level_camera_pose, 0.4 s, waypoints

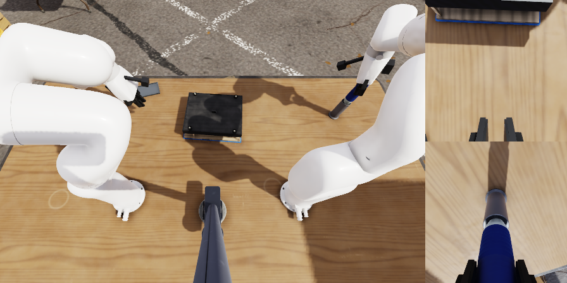R 587 589 543, 21 97 -11, 48 0 88, 36. L -304 640 516, 33 94 -2, -4 0 -100, 15. Head 0 63. Camera 788, 0 89 45, 100 0 0
R647647386521597489548500588036 L424660379533594498496500400015 E500500

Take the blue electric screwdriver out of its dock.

R647647386521597489548500588000 L410659379502600501509500400015 E499500
